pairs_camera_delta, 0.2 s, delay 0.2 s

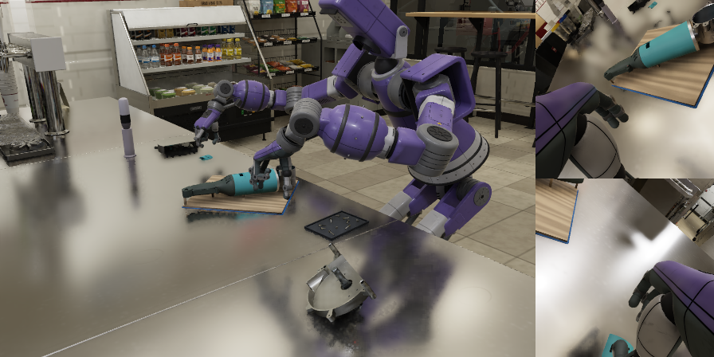R -222 -118 1849, 1 95 33, -65 25 -72, 29, tips 16 17 107, 16 78 109, 6 44 74, -10 40 66. L 10 26 1223, -4 96 29, 72 23 -65, 80, tips 15 1 124, 24 -94 126, 7 -95 125, -10 -40 66. Base. Camera 572, -2 -94 -34

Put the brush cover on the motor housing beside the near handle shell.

R: position x=-13 y=+4 z=+22 rotation rx=+0.9 ry=+0.1 rz=-0.6 grip=-7 thumb thumb_x=+0 thumb_y=+1 thumb_z=+0 index index_x=+0 index_y=-2 index_z=-1 middle middle_x=+0 middle_y=+0 middle_z=+0 ring ring_x=+0 ring_y=+0 ring_z=+0 | L: position x=+0 y=+0 z=+0 grip=-1 thumb thumb_x=+0 thumb_y=+0 thumb_z=+0 index index_x=+0 index_y=+0 index_z=+0 middle middle_x=+0 middle_y=-1 middle_z=+0 ring ring_x=+0 ring_y=+0 ring_z=-1 | base forward=+0 left=+0 turn_left=+0.0
